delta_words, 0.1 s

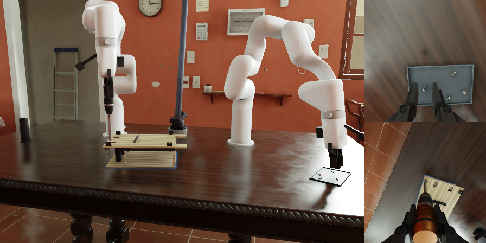R -263 98 1071, 0 100 -1, -31 1 95, 34. L 542 333 1006, 12 99 -12, -68 0 -73, 26. Camera 386, 0 19 98, 100 -1 0

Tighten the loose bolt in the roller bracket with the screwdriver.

R left 1 down 7 away 1 tipaway 0 close 10
